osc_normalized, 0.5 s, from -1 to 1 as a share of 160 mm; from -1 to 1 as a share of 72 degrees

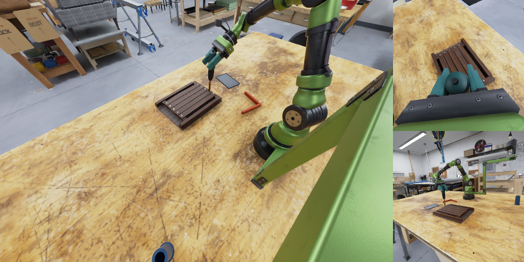R 450 -22 204, 26 72 -64, 94 -34 0, 41. Camera 32 450 536, 41 -40 -82, -69 -72 0

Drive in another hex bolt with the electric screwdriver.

[-0.003, 0.006, -0.029, 0.000, 0.000, 0.000, 0.33]
